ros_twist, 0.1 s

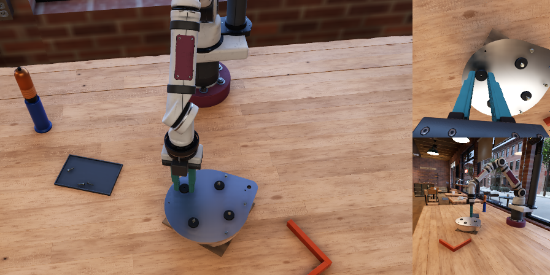R 404 -88 87, -1 0 -100, 27 96 -1, 23. Camera 985 -111 954, -64 8 -77, 12 99 0

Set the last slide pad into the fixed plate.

twist: {linear: {x: 0.004, y: 0.000, z: -0.009}, angular: {x: 0.02, y: -0.01, z: -0.03}}
gripper: {position: 0.000}
